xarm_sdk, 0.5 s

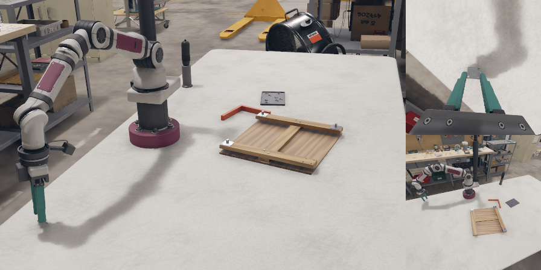R -65 -541 797, -7 -7 -100, 76 -65 0, 31. Camera 624 -1317 1419, -30 86 -41, 95 31 -4
arm.set_servo_cartesian([-64.6, -541.4, 796.6, -179.8, 5.6, 49.4])
arm.set_gripper_position(333)

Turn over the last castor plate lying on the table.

arm.set_servo_cartesian([-64.4, -537.5, 800.7, -179.5, 30.8, 37.2])
arm.set_gripper_position(2)
